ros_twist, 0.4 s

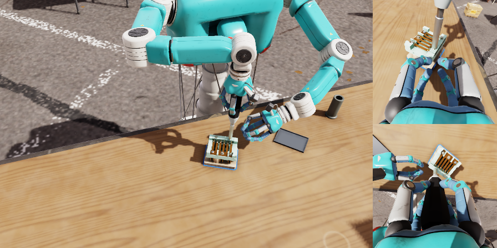R 479 -141 220, 2 1 -100, -64 -77 -2, 27, tips 0 -20 123, 21 0 123, 0 20 122, -19 0 123. L 481 -80 78, -7 -89 -44, -62 -31 72, 20, tips 0 17 123, 17 0 123, 0 -17 123, -17 0 123. Base. Camera 1136 -525 922, -65 22 -72, 31 95 1

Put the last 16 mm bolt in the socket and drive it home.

right_twist: {linear: {x: 0.000, y: -0.001, z: -0.009}, angular: {x: 0.00, y: 0.00, z: 0.00}}
right_gripper: {position: 0.012}
right_thumb: {thumb_x: 0.000, thumb_y: 0.000, thumb_z: 0.000}
right_index: {index_x: 0.004, index_y: 0.000, index_z: 0.002}
right_middle: {middle_x: 0.000, middle_y: 0.002, middle_z: 0.000}
right_ring: {ring_x: 0.000, ring_y: 0.000, ring_z: 0.000}
left_twist: {linear: {x: 0.000, y: 0.000, z: 0.000}, angular: {x: 0.00, y: 0.00, z: 0.00}}
left_gripper: {position: 0.020}
left_thumb: {thumb_x: 0.000, thumb_y: 0.000, thumb_z: 0.000}
left_index: {index_x: 0.000, index_y: 0.000, index_z: 0.000}
left_middle: {middle_x: 0.000, middle_y: 0.000, middle_z: 0.000}
left_ring: {ring_x: 0.000, ring_y: 0.000, ring_z: 0.000}
cmd_vel: {linear: {x: 0.000, y: 0.000}, angular: {z: 0.000}}
